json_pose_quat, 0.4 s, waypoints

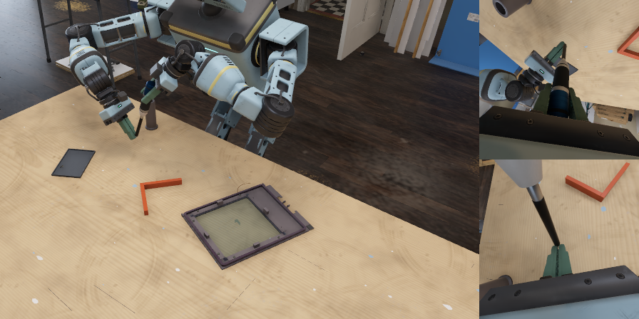R 472 -68 80, -9 56 -82, 98 17 1, 2. L 463 4 254, 38 -57 -73, 67 71 -21, 30. Base. Camera 1368 994 989, -66 -46 -59, -59 81 4
{"right": {"position": [0.472, -0.068, 0.080], "rotation": [0.225, -0.613, -0.733, -0.192], "gripper": 0.002}, "left": {"position": [0.463, 0.004, 0.254], "rotation": [0.292, 0.308, 0.877, -0.223], "gripper": 0.030}, "base": [0.000, 0.000, 0.000]}

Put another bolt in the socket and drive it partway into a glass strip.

{"right": {"position": [0.472, -0.068, 0.081], "rotation": [0.226, -0.613, -0.732, -0.194], "gripper": 0.000}, "left": {"position": [0.464, 0.005, 0.253], "rotation": [0.276, 0.162, 0.925, -0.203], "gripper": 0.000}}
